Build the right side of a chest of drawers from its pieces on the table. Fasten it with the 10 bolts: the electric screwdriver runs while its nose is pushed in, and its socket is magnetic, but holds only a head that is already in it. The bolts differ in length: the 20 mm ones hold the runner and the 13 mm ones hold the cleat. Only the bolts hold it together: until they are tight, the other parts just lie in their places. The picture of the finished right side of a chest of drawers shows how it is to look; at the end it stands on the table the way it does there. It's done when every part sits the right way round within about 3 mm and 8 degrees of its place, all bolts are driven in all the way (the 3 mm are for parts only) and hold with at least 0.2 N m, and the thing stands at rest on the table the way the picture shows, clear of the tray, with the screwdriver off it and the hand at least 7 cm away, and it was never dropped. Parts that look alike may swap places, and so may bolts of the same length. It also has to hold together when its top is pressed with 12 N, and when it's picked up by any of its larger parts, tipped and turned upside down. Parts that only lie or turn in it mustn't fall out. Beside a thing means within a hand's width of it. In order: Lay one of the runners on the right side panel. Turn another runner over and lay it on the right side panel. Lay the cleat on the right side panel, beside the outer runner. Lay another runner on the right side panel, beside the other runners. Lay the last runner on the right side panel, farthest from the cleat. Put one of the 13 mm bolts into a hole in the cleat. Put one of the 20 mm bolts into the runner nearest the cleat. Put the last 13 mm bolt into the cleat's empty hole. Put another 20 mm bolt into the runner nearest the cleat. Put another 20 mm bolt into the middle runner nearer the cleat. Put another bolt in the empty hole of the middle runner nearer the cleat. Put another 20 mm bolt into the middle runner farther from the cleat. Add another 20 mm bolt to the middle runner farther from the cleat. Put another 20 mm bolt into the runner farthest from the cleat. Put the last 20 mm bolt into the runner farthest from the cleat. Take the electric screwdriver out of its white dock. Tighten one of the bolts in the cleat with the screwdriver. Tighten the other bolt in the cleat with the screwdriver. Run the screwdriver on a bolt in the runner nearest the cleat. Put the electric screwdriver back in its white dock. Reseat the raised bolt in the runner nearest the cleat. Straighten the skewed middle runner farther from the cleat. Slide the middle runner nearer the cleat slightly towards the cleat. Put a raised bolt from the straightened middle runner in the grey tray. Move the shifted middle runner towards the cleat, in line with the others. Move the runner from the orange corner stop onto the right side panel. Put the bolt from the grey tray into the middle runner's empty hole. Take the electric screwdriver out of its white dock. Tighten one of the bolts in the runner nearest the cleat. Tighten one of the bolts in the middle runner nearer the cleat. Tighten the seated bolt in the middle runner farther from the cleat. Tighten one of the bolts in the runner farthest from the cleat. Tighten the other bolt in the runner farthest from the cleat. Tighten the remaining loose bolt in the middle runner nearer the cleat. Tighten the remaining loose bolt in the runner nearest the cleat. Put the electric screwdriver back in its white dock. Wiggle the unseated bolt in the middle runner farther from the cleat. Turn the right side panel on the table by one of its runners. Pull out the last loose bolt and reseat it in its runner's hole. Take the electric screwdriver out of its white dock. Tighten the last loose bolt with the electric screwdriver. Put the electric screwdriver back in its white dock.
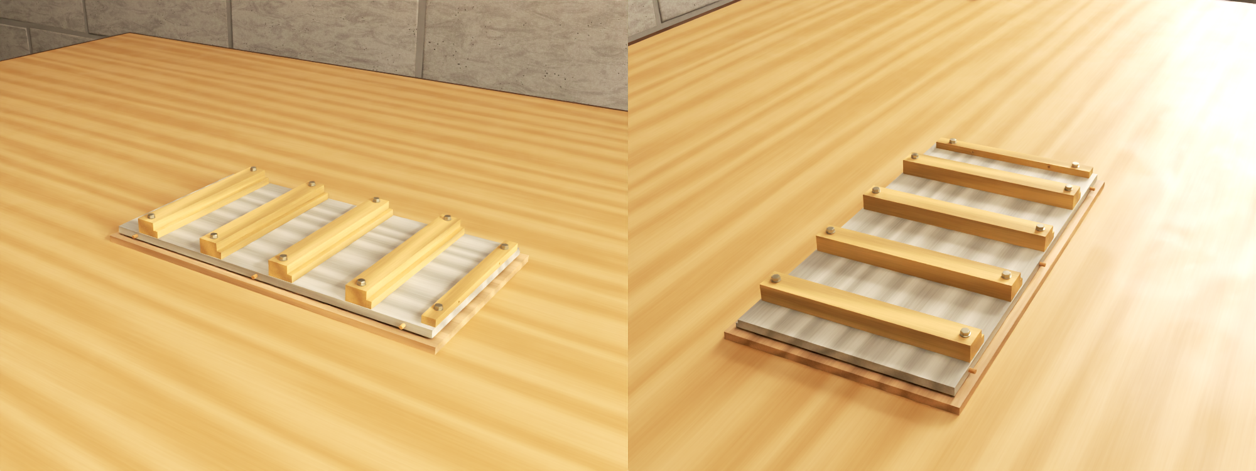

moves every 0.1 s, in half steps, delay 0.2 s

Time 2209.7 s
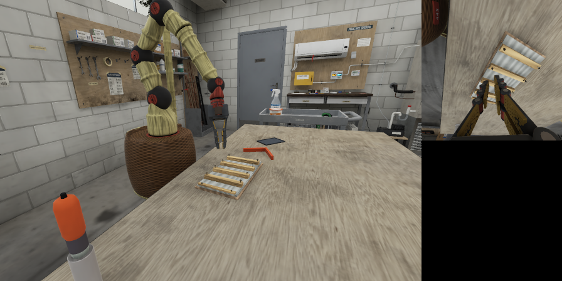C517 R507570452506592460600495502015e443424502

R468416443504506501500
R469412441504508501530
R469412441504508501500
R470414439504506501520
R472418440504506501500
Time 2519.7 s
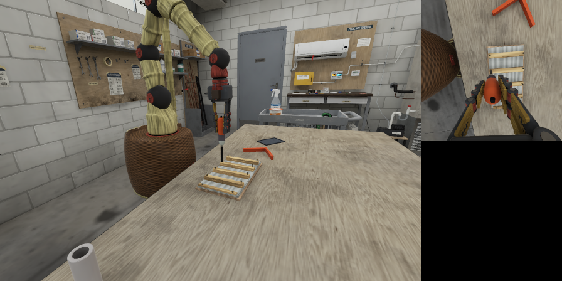C517 R508552451502600498588498452034e441416498

hold
hold
hold
hold
hold
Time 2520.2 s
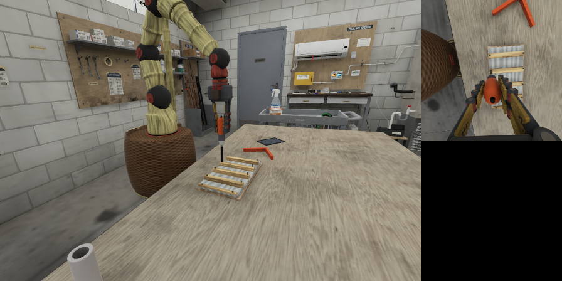C517 R508552451502600498588498452034e441416498

hold
hold
hold
hold
hold
hold
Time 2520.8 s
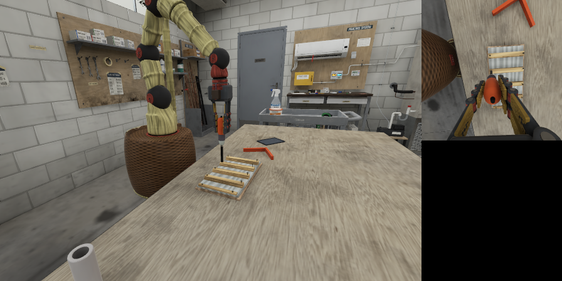C517 R508552451502600498588498452034e441416498

hold
hold
hold
hold
hold
